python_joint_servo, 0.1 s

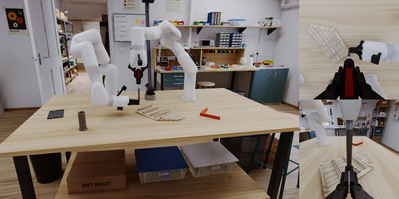R joints 127 -28 -142 148 67 71 -165, 366 -165 856, 0 99 -11, 100 0 0, 2. L joints -72 -37 106 83 35 86 35, 368 -143 1043, 0 1 -100, 0 -100 -1, 28. Camera 1562 -283 1245, -94 17 -30, 17 98 0
right.servo_j([2.224, -0.488, -2.485, 2.579, 1.168, 1.245, -2.878])
right.gripper.move(0.002)
left.servo_j([-1.251, -0.652, 1.850, 1.455, 0.618, 1.500, 0.615])
left.gripper.move(0.028)

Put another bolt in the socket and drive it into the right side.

right.servo_j([2.221, -0.493, -2.483, 2.577, 1.167, 1.251, -2.881])
right.gripper.move(0.000)
left.servo_j([-1.245, -0.649, 1.847, 1.458, 0.617, 1.498, 0.616])
left.gripper.move(0.000)
